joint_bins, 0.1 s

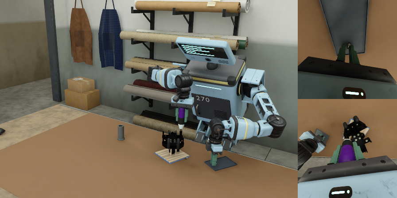R joints 133 5 -90 70 -79 94 -130, 557 13 238, 2 1 -100, 26 -97 0, 34. L joints 94 38 -73 100 70 -93 5, 514 194 15, 0 0 -100, 79 61 0, 12. Torso joints 363. Base. Camera 1863 639 822, -80 -51 -31, -54 84 2

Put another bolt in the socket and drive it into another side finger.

128 128 128 128 128 128 128 1 128 128 128 128 128 128 128 29 128 128 128 128
